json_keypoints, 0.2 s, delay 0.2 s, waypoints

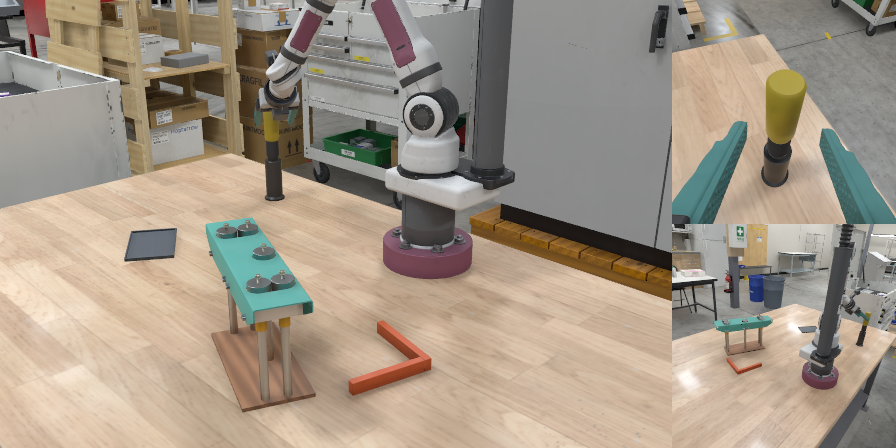R 1 -462 199, -41 -71 -57, -87 50 1, 62. Camera 1021 874 600, -62 -69 -36, -74 67 -2
{"arm": {"points": [50.3, -377.1, 267.9, 36.4, -482.8, 199.0, -35.0, -441.6, 199.5]}}

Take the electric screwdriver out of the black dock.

{"arm": {"points": [45.2, -388.1, 256.1, 31.2, -493.7, 187.4, -40.1, -452.4, 187.8]}}
